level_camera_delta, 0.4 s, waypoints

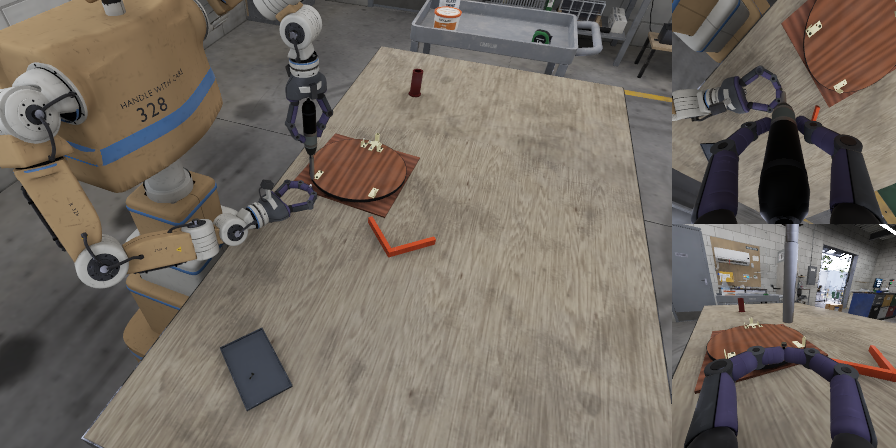R -56 720 835, 78 -1 62, 62 0 -78, 0, tips 0 -7 130, 0 6 130. L -54 558 834, 4 100 -3, 86 -2 51, 23, tips 0 20 146, 0 -20 146. Base. Camera 824, 1 71 70, 100 -1 0

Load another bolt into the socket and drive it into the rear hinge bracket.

R504500503499500500500t500507496i500486490 L500499500500500500485t500477490i500536481 B500500500
